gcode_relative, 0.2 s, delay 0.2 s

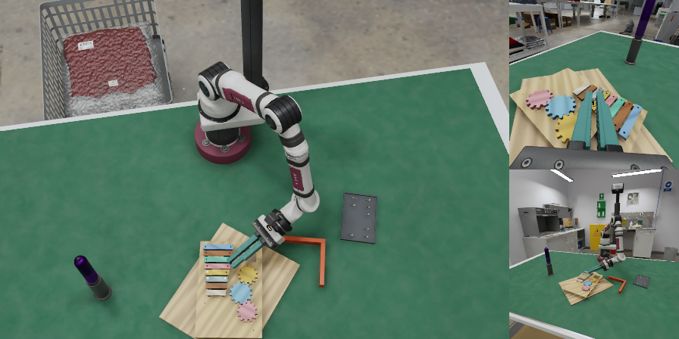R 426 -26 83, 42 -84 -35, -90 -44 -1, 6. Camera 978 -49 1504, -50 7 -87, 16 99 -1

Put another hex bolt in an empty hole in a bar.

G91 G1 X-0.2 Y-0.6 Z-5.7 A-0.4 B0.1 C0.1 S0.2
